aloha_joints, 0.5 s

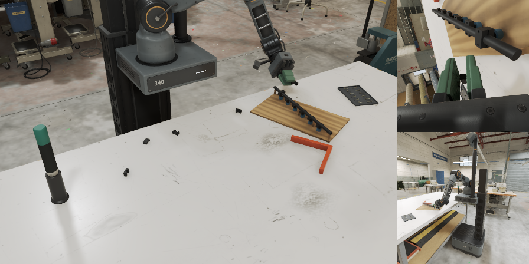R joints -78 63 91 -78 67 50, 328 426 74, 88 -20 -44, -46 -10 -88, 13. Torso joints 525. Base. Camera 1289 -524 732, -72 41 -57, 50 87 -1
[-1.354, 1.092, 1.590, -1.358, 1.171, 0.866, 0.14, 0.525, 0.000, 0.000, 0.000]

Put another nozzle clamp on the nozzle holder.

[-1.326, 1.123, 1.458, -1.105, 1.216, 1.225, 0.00, 0.525, 0.000, 0.000, 0.000]
